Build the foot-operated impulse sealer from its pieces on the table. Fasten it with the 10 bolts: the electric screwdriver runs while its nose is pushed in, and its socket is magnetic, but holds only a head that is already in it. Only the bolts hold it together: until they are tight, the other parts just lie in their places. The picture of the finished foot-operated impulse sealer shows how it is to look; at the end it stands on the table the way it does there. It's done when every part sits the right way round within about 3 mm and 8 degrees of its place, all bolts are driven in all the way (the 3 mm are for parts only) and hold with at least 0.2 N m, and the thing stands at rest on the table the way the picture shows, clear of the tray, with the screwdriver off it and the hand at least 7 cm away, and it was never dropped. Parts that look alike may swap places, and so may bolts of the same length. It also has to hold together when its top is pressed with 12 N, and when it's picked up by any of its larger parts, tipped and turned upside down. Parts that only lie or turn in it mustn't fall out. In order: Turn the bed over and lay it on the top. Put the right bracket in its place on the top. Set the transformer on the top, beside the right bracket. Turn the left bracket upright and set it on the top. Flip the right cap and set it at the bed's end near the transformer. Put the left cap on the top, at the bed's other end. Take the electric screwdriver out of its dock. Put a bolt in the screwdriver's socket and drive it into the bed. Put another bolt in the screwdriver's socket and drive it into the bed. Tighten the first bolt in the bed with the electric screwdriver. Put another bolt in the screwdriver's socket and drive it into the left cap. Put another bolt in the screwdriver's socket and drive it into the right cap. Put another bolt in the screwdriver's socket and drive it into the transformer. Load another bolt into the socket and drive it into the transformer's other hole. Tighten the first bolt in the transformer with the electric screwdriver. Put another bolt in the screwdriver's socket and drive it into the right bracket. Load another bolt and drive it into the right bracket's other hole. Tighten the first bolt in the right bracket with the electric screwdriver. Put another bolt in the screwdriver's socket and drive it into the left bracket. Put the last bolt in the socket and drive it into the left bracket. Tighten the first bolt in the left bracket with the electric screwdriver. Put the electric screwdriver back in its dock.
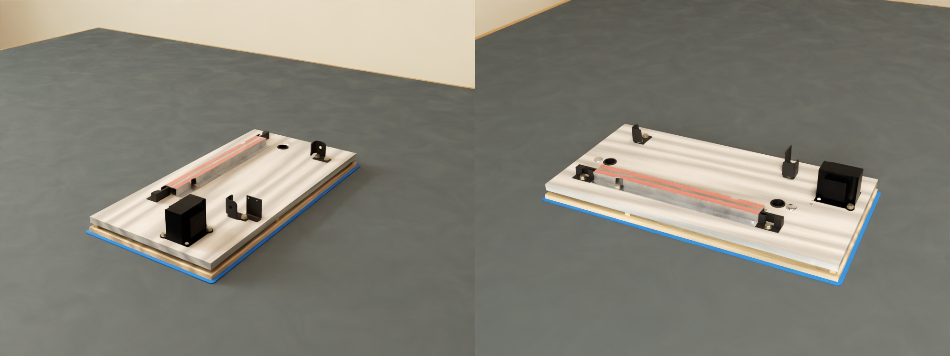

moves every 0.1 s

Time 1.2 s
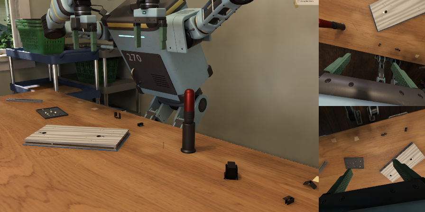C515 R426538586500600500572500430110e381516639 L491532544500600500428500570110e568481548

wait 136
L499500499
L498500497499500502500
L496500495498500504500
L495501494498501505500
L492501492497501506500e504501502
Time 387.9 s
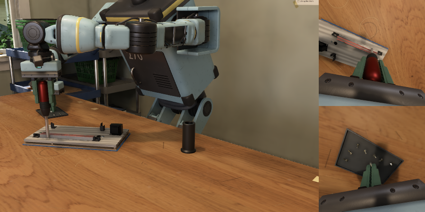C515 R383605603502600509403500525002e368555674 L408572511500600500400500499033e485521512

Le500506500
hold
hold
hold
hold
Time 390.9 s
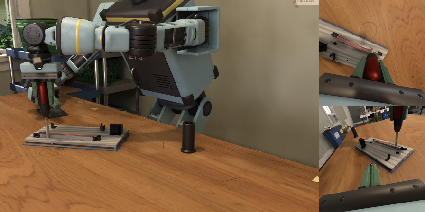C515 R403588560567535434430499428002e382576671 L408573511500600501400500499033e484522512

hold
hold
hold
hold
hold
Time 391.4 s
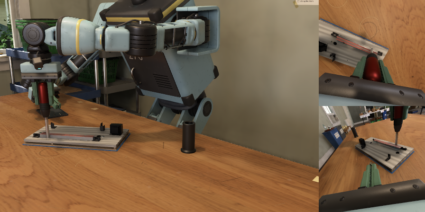C515 R403588560567535435430499428002e382576671 L408573511500600501400500499033e484522512

hold
hold
hold
hold
hold
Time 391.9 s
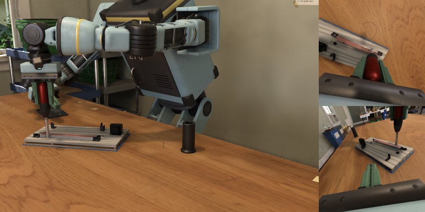C515 R403588560567535435430499428002e382576671 L408573511500600501400500499033e484522512

hold
hold
hold
hold
L499501499
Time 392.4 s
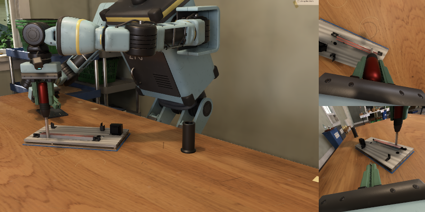C515 R403588560567535435430499428002e382576671 L408573511500600501400500499033e484522512

L499497499
L499493499
L500489499
L508481499
L520480501
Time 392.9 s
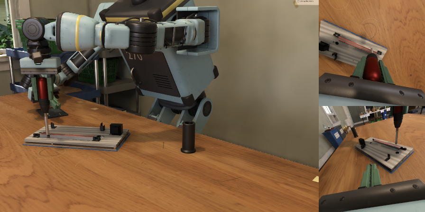C515 R402588560567535435430500428002e382576671 L409568510500600500400500499033e486520511

L534486501
L543493502
L548498503
L548500503500500500500
L539503503
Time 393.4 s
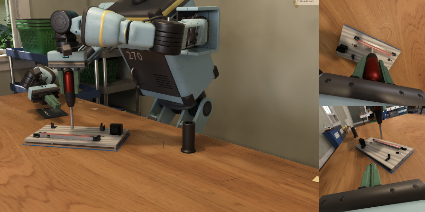C515 R403588560567535435430500428002e382576671 L431564511499600499400499499033e507520500

L528505503
R500500500 L515504502
hold
hold
hold
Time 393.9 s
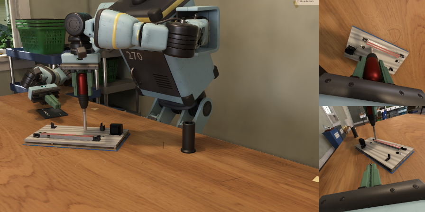C515 R403588560567535435430500428002e382576671 L438566512499600500400499499033e514521498

hold
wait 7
L501502500
L501507500
L501509499
L501508498
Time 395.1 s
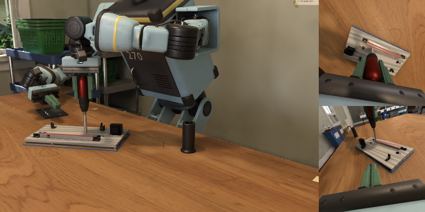C515 R403588560567535435430500428002e382576671 L439569512499600500400499499033e514523498

L501505498
L500503499
L500502500
L500502501
hold
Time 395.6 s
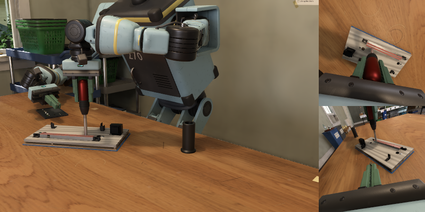C515 R403588560567535435430500428002e382576671 L439571512499600499400499499033e515524498

hold
hold
hold
hold
Le499508501
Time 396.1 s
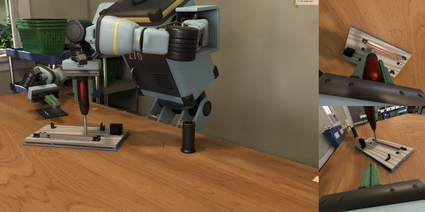C515 R403588560567535435430500428002e382576671 L439571512499600499400499499033e515524498

hold
hold
hold
L500500500
L500501499
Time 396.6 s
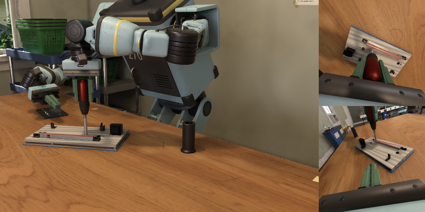C515 R403588560567535435430500428002e382576671 L439571512499600500400499499033e514526498

L500503499
L499505500
L499505500
hold
L500504500
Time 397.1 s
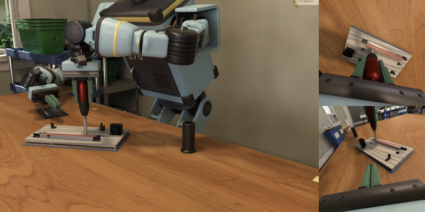C515 R403588560567535435430500428002e382576671 L439572512500600500400500499033e514526498

L501503500
hold
hold
hold
hold
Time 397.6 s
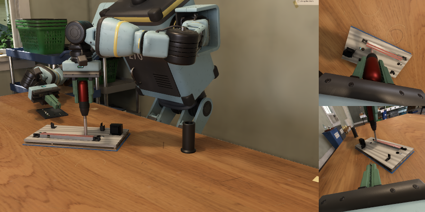C515 R403588560567535435430500428002e382576671 L439572512499600500400499499033e515526498

hold
hold
hold
hold
hold
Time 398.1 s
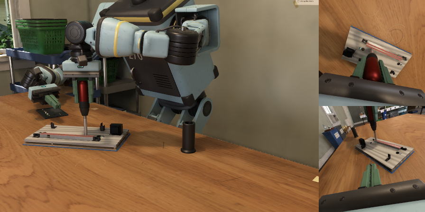C515 R403588560567535435430500428002e382576671 L439572512499600500400499499033e515526498

Le499512502
hold
L500503500
hold
hold
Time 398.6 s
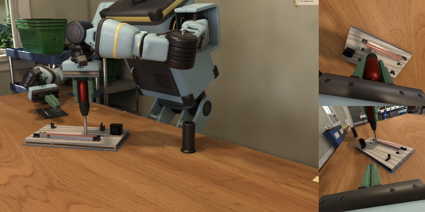C515 R403588560567535435430500428002e382575671 L439572512499600500400499499033e514529499

hold
L500503500
L499504500
L499505500
L500505500
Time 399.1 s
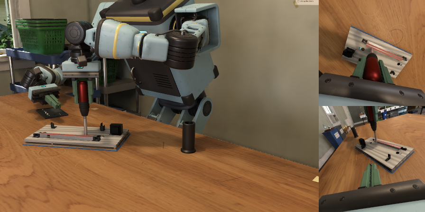C515 R403588560567535435430500428002e382575671 L439572512500600500400500499033e514529499

L500505500
L500505500
L500505500
L500506500
hold
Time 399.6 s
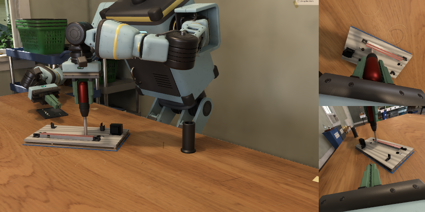C515 R403588560567535435430500428002e382575671 L439573512500600500400500499033e514529499

hold
hold
hold
hold
hold
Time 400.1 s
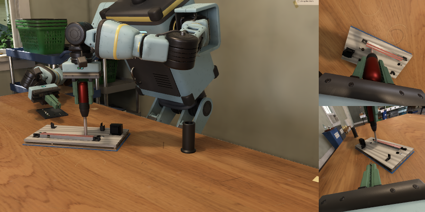C515 R403588560567535435430500428002e382575671 L439573512500600500400500499033e514530499

hold
hold
hold
hold
hold
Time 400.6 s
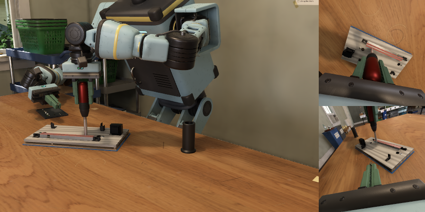C515 R403588560567535435430500428002e382575671 L439573512500600500400500498033e514530499

hold
hold
hold
hold
hold
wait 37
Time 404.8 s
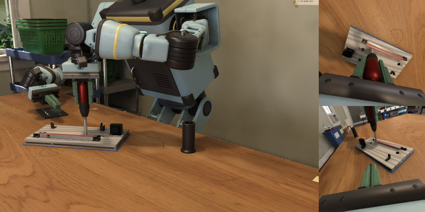C515 R403588560567535435430500428002e382575671 L439573512500600500400500499033e514530499

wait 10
L500502500
L500497500
L500493501
L500489501
L496481507500503500500
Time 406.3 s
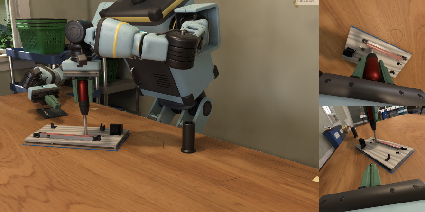C515 R403588560567535435430500428002e382575671 L439570512499600500400499499033e514528499

L489478517500507500500e484487503
L481480526500511500500e477479505
L476482532500514500500
L473483536500516500500
L472483537500517500500e465481515
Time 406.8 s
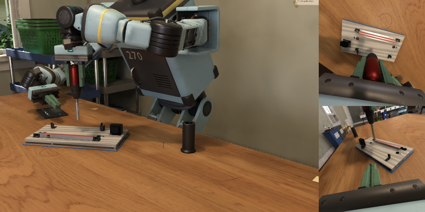C515 R403588560567535435430500428002e382576671 L428560526500600500402500520033e501520503

L471483537500517500500e466476518
L471483538500517500500
L472483538501516500500
L473485537501516500500
L472485536500516501500
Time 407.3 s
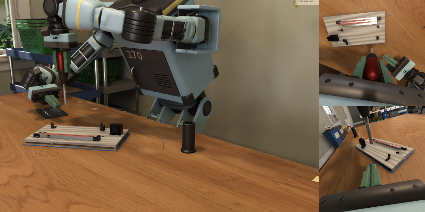C515 R403588560567535435430500428002e382575671 L413551546500600501413500550033e482512514

L472488536500516501500
L476497529500511500500
L484507518500505500500
L492510508
L497505502
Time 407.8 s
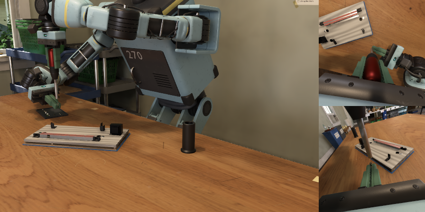C515 R403588560567535435430500428002e382575671 L402551559500600500423500564033e470511525

hold
hold
hold
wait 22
L501501501
L501503502
